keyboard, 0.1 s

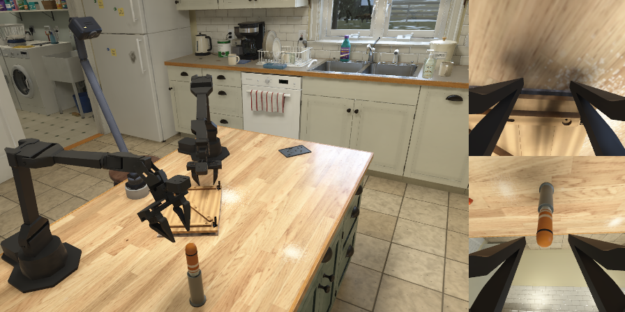R -169 561 706, 42 85 -32, 54 5 84, 56. L -160 757 1289, 1 100 -1, 100 -1 -1, 60. Camera 784, -2 44 90, 100 5 0

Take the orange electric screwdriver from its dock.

R> d2 f5 s4 i1 L> x1
